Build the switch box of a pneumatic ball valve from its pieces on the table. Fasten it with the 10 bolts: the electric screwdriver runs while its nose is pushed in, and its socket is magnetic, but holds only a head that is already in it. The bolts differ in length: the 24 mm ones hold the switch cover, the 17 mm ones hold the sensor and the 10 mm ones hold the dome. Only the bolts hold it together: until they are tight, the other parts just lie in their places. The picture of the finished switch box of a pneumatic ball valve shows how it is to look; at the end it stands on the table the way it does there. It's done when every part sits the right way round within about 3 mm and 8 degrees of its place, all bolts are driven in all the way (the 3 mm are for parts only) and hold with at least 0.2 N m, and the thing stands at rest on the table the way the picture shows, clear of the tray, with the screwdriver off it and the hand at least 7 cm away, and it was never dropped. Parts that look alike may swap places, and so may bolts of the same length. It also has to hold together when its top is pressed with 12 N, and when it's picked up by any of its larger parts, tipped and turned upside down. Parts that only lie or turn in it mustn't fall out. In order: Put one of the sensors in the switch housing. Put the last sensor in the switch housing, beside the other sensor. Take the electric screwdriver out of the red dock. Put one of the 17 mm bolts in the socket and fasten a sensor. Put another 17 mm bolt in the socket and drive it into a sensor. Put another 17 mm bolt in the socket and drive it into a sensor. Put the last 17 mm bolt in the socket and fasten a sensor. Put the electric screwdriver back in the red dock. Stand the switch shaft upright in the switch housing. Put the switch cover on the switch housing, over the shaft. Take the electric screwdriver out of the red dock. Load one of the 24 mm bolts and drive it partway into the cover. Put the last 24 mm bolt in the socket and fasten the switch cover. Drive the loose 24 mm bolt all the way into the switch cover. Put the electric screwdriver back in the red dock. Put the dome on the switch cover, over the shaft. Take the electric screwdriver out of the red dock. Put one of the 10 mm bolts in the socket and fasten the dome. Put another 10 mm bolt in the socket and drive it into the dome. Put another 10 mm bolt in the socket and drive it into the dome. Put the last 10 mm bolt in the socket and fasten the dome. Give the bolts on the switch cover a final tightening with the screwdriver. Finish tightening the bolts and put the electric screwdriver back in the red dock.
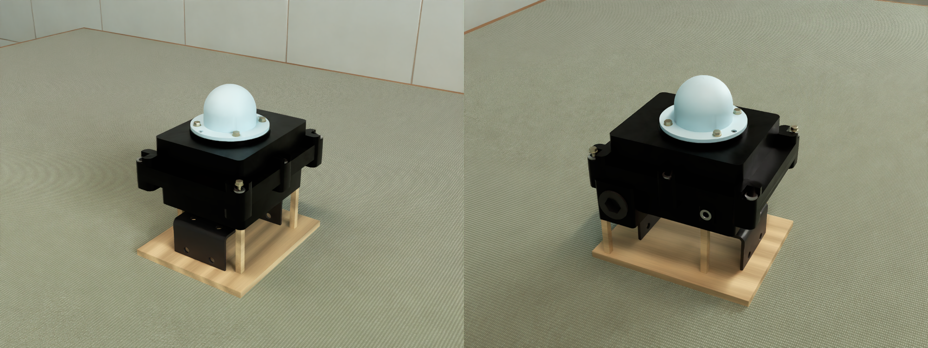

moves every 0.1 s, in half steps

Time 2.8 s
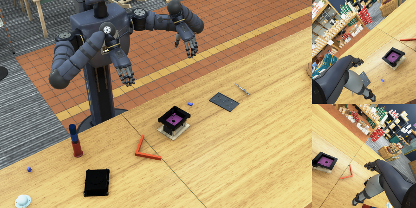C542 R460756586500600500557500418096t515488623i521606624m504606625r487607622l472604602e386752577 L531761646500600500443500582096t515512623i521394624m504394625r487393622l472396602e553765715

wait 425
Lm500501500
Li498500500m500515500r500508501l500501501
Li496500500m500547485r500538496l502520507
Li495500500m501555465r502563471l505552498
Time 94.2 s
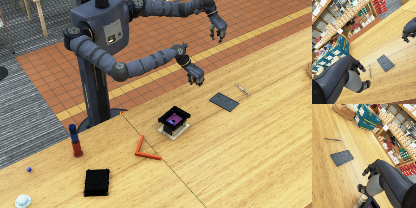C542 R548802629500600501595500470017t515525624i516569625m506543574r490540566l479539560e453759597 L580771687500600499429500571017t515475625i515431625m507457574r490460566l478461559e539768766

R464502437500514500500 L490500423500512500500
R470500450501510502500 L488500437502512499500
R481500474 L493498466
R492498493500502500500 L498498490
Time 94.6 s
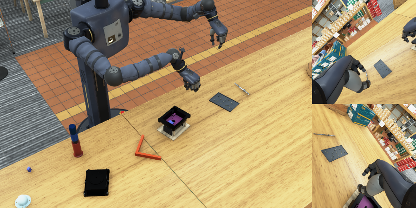C542 R542803618500600501593501463017t515525624i516569625m506543574r490540566l479539560e447759590 L578771674500600500435500576017t515475625i515431625m507457574r490460566l478461559e542769754

hold
hold
hold
hold
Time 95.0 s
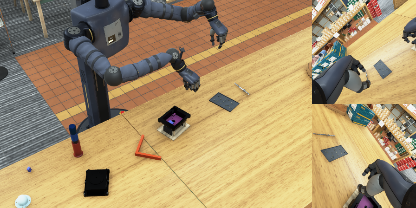C542 R542803618500600501593500463017t515525624i516569625m506543574r490540566l479539560e446759590 L578771674500600500435500576017t515475625i515431625m507457574r490460566l478461559e542769754

hold
hold
hold
hold
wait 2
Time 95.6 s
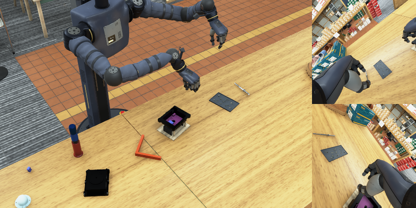C542 R542802618500600501593500463017t515525624i516569625m506543574r490540566l479539560e446759590 L578771674500600500435500576017t515475625i515431625m507457574r490460566l478461559e542769754

hold
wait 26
R498496496t500501500i500499500
R494482487502502499500t500507499i500493499m500500499r500500499l500501499
R488464475503506496500t501514497i501486497m500500497r500500497l500500497
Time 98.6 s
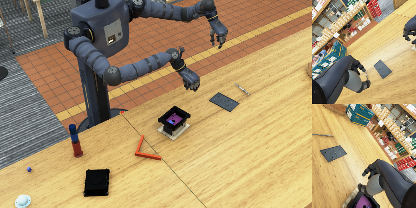C542 R541800616501600502592500462011t515528624i516566625m506543573r490540566l479539559e446758589 L578771674500600500435500576017t515475625i515431625m507457574r490460566l478461559e542769754

R479446459503510496500t500499500i499500500m500500499r500500499l500500499
R468438447505512496500i499505501m500501502r500500501l500500501
R453438438504512494500t499492502m500500502
R439444436504514494500m500500502e435478456
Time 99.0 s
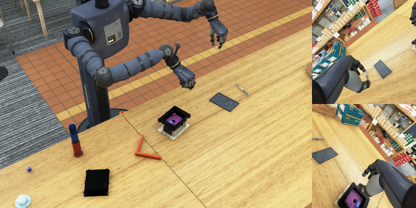C542 R533787604505600504588497453014t515526624i515567625m506543574r490540566l479539560e437754582 L578771674500600500435500576017t515475625i515431625m507457574r490460566l478461559e542769754

R428450437506514495500
R423454439506514495500
R419464436506516495500
R417472437506516495500e409492470
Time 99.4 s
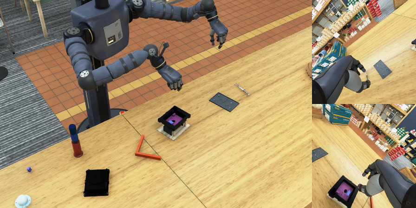C542 R516778591511599508582495443015t515525625i515567625m506543574r490540566l479539560e420752573 L578771674500600500435500576017t515475625i515431625m507457574r490460566l478461559e542769754

R414478439506516495500 Le499496503
R411480443506516493500e402496480
R410490445506516495500
R412488444506516493500
